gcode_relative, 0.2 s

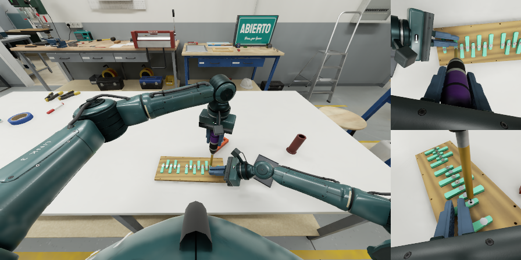R 433 -74 33, 29 81 -51, 94 -33 0, 7. L 461 -70 195, 2 0 -100, 34 94 0, 32. Base. Head 0 42. Camera 113 0 564, 74 0 -67, 0 -100 0

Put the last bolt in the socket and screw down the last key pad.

T1 G91 G1 X0.0 Y0.0 Z0.0 A0.0 B0.0 C0.0 S8.6
T2 G91 G1 X0.8 Y0.2 Z-2.5 A0.0 B0.0 C0.0 S0.0
